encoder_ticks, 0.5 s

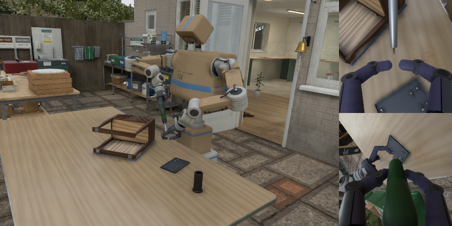R joints 87 16 -100 126 -44 -35 -43, 302 51 231, 25 65 -72, -58 -49 -64, 23, tips 0 -18 145, 0 21 146. L joints 57 53 -81 102 -46 9 118, 342 163 115, 0 -68 -73, -97 16 -16, 10, tips 0 13 130, 0 -13 131. Torso joints 555. Base. Camera 1124 1257 654, -56 -78 -28, -82 57 4
3036,2231,905,3486,1552,1647,1557,23,0,-18,145,0,21,146,2694,2647,1126,3212,1524,2148,3390,10,0,13,130,0,-13,131,555,0,0,2048

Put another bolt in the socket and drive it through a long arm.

3196,2234,952,3545,1412,1807,1758,8,0,8,132,0,-20,122,2739,2594,1105,3243,1390,1978,3609,10,0,13,130,0,-13,131,555,0,0,2048
